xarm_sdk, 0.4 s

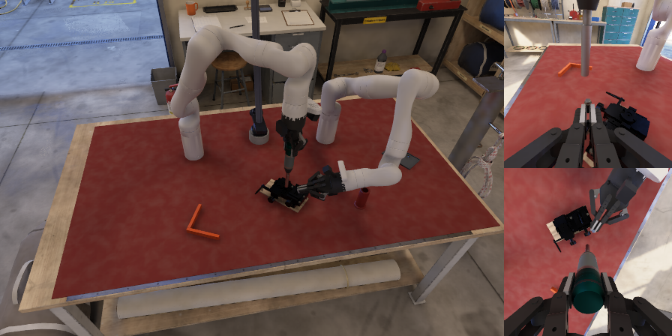R 480 10 359, 1 1 -100, 94 34 1, 34. L 486 79 144, -18 -94 -29, -98 17 5, 3. Camera 1264 -256 1093, -69 12 -71, 17 98 0
right.set_servo_cartesian([480.2, 10.3, 359.4, 179.6, -0.2, 109.9])
right.set_gripper_position(334)
left.set_servo_cartesian([486.1, 79.1, 144.3, 169.3, -73.1, -89.4])
left.set_gripper_position(32)

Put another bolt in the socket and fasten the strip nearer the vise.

right.set_servo_cartesian([480.2, 10.2, 360.4, 179.6, -0.2, 109.9])
right.set_gripper_position(3)
left.set_servo_cartesian([485.0, 36.3, 141.6, 179.3, -75.0, -99.2])
left.set_gripper_position(28)
